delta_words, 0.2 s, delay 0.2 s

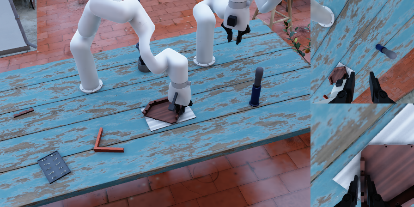R 40 1068 1147, 0 100 0, -90 0 43, 17. L 291 774 1269, 0 100 0, 83 0 -56, 31. Camera 1113, -5 67 74, 100 7 0

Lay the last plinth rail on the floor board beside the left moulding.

R left 1 up 12 open 1
